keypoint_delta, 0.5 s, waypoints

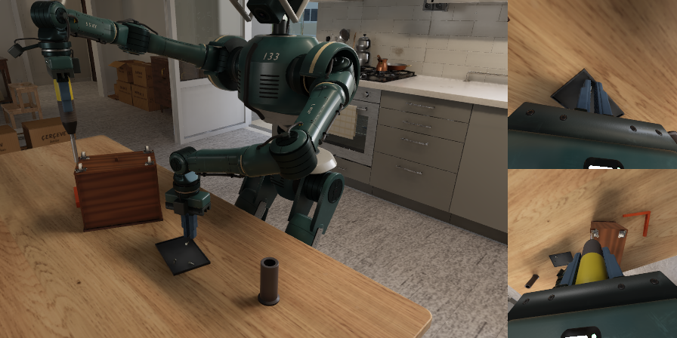R -470 211 938, 0 100 0, -54 -1 84, 37. L -170 547 883, 1 100 -1, 93 -1 -37, 8. Base. Camera 577, 0 38 93, 100 -1 0

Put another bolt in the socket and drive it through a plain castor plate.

R496505500480500530519501468 L500500500505500498496500502 B500500500
